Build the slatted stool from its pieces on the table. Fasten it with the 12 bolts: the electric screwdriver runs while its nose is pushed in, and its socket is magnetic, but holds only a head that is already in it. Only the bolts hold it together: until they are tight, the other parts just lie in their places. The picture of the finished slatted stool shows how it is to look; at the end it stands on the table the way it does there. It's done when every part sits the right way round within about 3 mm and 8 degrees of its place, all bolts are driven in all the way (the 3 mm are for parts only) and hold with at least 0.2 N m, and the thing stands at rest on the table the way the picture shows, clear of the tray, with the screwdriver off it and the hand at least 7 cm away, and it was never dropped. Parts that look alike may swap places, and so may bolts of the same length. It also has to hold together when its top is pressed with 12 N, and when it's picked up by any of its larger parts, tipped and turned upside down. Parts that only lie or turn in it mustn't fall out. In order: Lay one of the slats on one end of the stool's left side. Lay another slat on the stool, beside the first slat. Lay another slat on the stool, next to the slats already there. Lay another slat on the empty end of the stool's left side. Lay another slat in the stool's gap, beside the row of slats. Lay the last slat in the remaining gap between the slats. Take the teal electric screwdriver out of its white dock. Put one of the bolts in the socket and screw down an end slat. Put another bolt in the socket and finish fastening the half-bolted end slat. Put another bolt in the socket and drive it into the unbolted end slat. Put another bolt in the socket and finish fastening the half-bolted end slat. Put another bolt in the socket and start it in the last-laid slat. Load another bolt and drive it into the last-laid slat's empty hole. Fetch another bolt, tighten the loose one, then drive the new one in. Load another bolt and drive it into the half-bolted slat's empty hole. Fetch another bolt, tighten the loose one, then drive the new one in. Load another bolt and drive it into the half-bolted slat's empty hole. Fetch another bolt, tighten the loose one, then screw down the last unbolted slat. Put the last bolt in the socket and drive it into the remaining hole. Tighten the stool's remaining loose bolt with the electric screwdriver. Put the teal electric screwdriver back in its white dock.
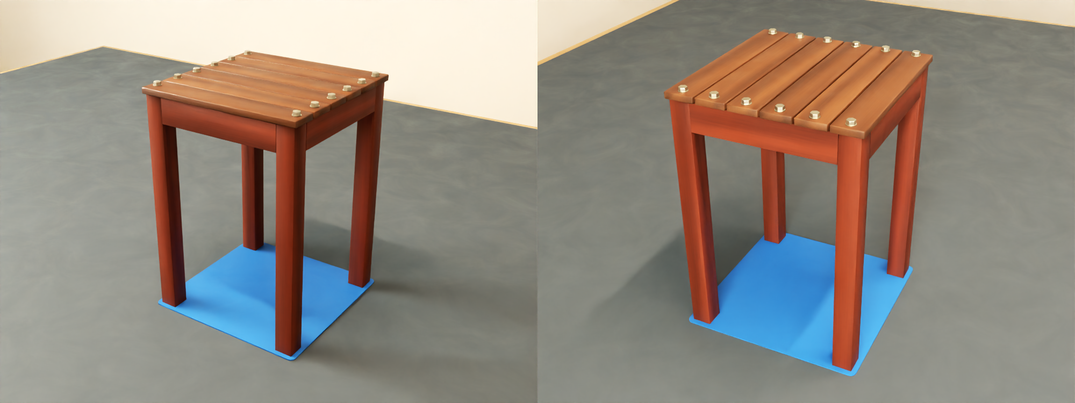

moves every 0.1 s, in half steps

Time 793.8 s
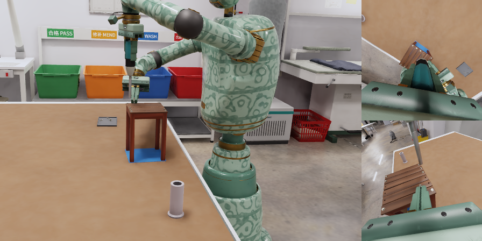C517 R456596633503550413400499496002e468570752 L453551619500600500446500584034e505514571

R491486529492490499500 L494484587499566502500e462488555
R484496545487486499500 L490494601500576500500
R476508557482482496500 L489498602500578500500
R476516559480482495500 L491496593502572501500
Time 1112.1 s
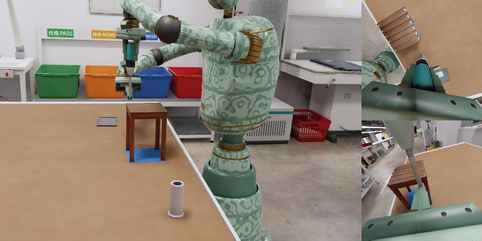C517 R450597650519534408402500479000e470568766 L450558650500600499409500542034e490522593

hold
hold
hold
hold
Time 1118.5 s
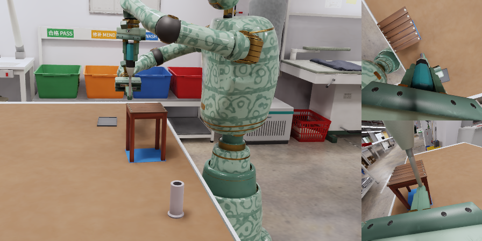C517 R450597650519535408402500479000e470568766 L450558650500600499409500542034e490521593

hold
hold
hold
hold
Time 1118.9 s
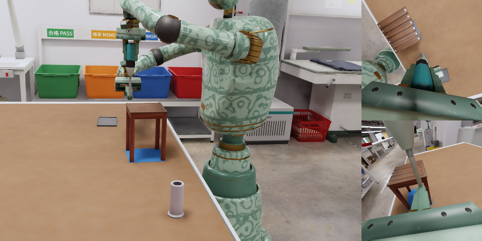C517 R450597650519535408402500479000e470568766 L450558650500600499409500542034e490521593

hold
hold
hold
hold
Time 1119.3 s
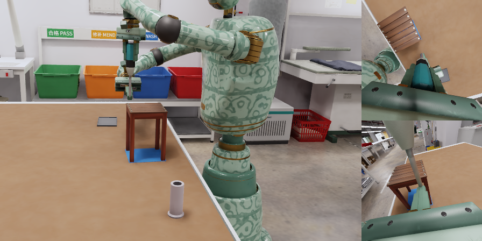C517 R450597650519535408402500479000e470568766 L450558650500600499409500542034e490521593

hold
hold
hold
hold
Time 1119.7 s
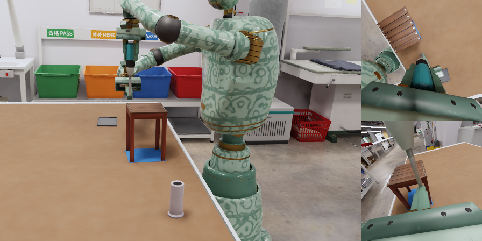C517 R450597650519535408402500479000e470568766 L450558650500600499409501542034e490521593

L502498501
hold
hold
hold
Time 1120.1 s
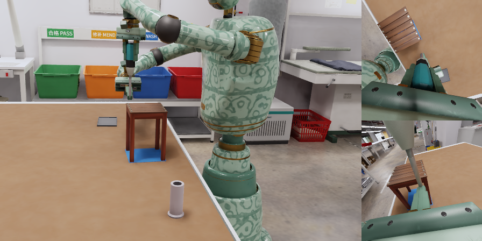C517 R450597650519535408402500479000e470568766 L450558650500600499409500542034e490521593

hold
hold
hold
hold
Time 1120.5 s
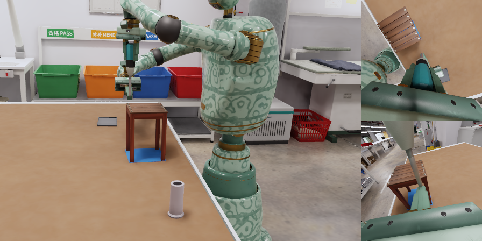C517 R450597650519535408402500479000e470568766 L450558650500600499409500543034e490521593

hold
R503500499
R503500499
hold
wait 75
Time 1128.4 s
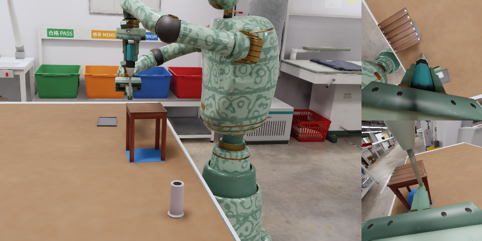C517 R450597651519534408402500479000e470568766 L450558650500600498409501542034e490521593

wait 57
R501498503
R502498501 L502496501500500500500
hold
hold
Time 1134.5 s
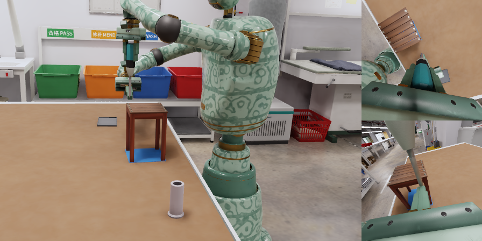C517 R450597651519534408402500479000e470568766 L450558650500600498409501542034e490521594

hold
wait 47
R499498506
R497498516
R496500533
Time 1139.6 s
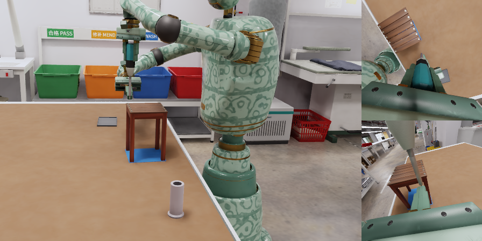C517 R450597652519534408402500480000e471568767 L450558650500600498409501542034e490521593

R494500548
R490500557 L503492499
R489498554 L511488496
R492500542 L525484487
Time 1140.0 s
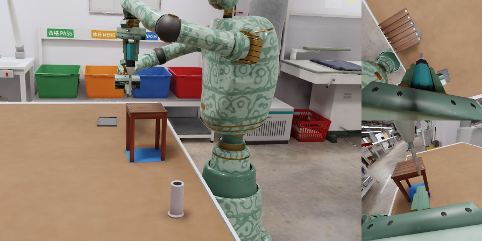C517 R448597663519534408402500480000e474567775 L450557650500600498409501542034e490521593

R496498529 L545484478
L564488470
L578492467503500499500
L585496466
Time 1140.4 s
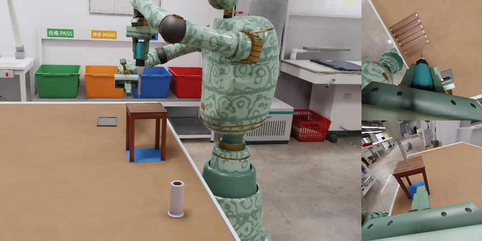C517 R447597667519534408402500479000e476567777 L462555645499600498409500542034e494521583

L586496464
L582494464501500498500
L570494470
L552494477
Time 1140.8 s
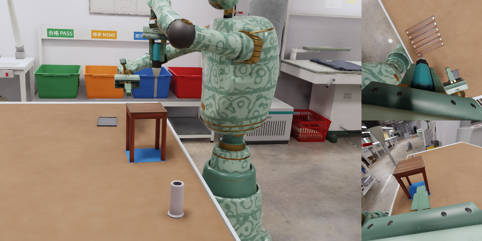C517 R447597666519534408402500479000e476567777 L478555637499600500409499543034e500524573

L533494486
L516496494
hold
hold
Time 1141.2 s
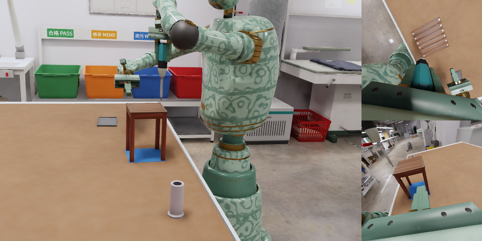C517 R447597666519534408402500479000e476567777 L483554635500600499409500542034e502524570

hold
hold
hold
hold
hold
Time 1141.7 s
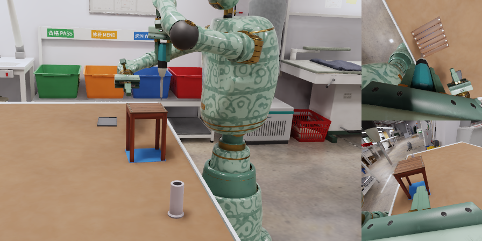C517 R447597666519534408402500479000e476567777 L483554636500600500409500542034e502524570

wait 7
L502496501
hold
hold
hold
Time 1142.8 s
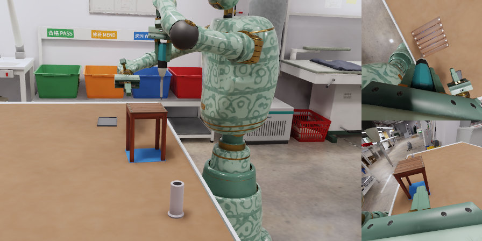C517 R447597666519534408402500479000e476567777 L483554636500600500409500543034e502524570

hold
hold
hold
hold
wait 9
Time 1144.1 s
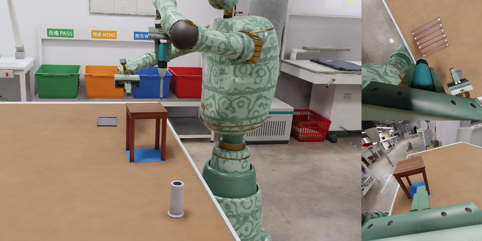C517 R447597666519534408402500479000e476567777 L483554636500600500409500543034e502524570

hold
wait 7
L502500501
L500506500
L500512500
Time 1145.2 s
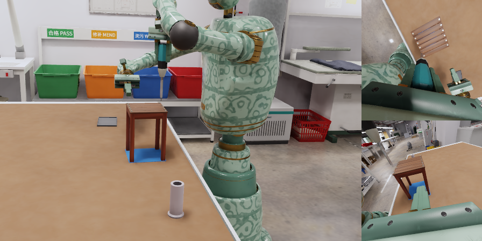C517 R447597666519534408402500479000e476567777 L483555636500600499410500543034e502524570

L501514498
L502512496
L503506499
hold
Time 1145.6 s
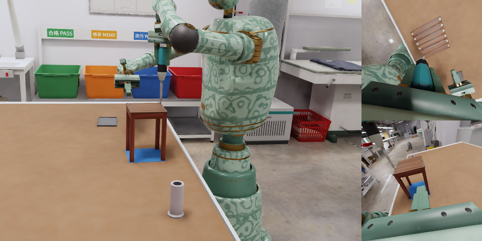C517 R447597666519534408402500479000e476567777 L482558635500600500409500542034e502527570

L502496501
hold
hold
hold
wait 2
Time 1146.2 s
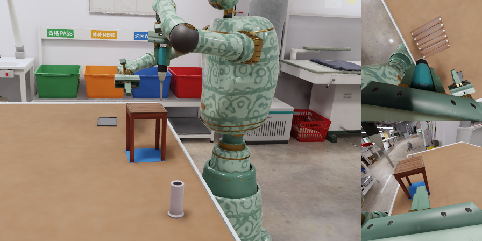C517 R447597666519534408402500479000e476567777 L483558635500600500409500543034e502526570

L500498500
L500502500
L500502500
L500500500
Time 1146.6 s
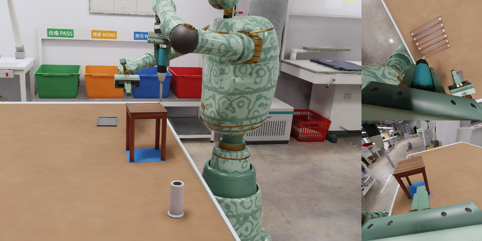C517 R447597666519534408402500479000e476567777 L482559635500600500409500543034e502527570

L501498498
hold
L503498499
L504498502
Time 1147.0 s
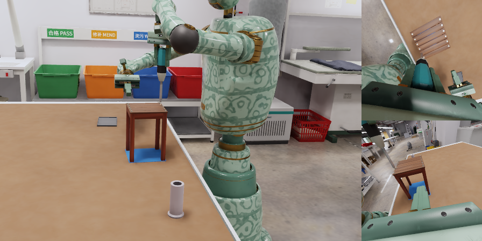C517 R447597666519534408402500479000e476567777 L482559635500600500409500543034e502527569

hold
L502498501
L500498500
L500500500
hold
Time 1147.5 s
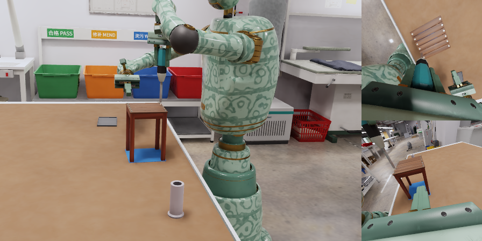C517 R447597666519534408402500479000e476567777 L482559635500600500409500543034e502527569

hold
hold
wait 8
L503498499
L503500499
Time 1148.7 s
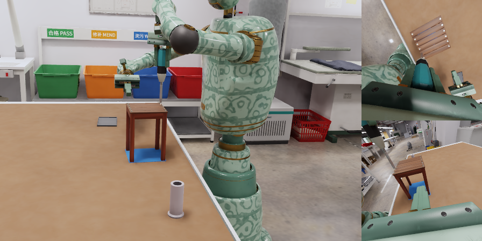C517 R447597666519534408402500479000e476567777 L482560635500600499409500543034e502527569

L503502499
hold
L503500499
hold
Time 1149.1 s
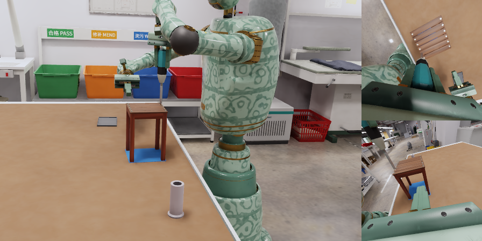C517 R447597666519534408402500479000e476567777 L483560635500600500410500543034e503528569

hold
hold
hold
hold
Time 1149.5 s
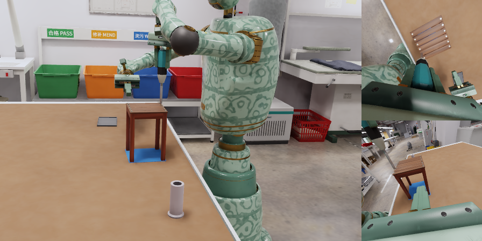C517 R447597666519534408402500479000e476567777 L483561635500600500409500543034e503528569

hold
hold
hold
hold
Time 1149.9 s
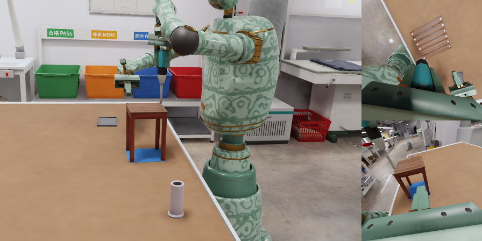C517 R447597666519534408402500479000e476567777 L483560635500600500409500543034e503528569

L502498501
hold
L500498500
L500498500
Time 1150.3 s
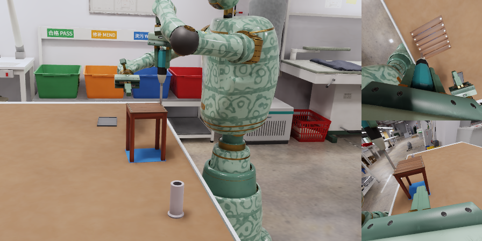C517 R447597666519534408402500479000e476567777 L482561635500600500410500543034e503528569

hold
hold
hold
hold
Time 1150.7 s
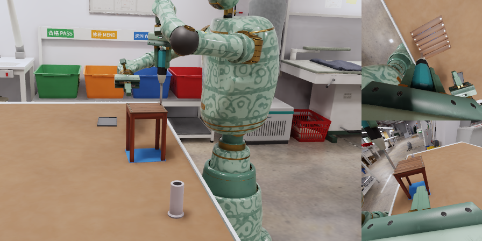C517 R447597666519534408402500479000e476567777 L482561635500600500409500543034e503528569

hold
hold
hold
L500498504
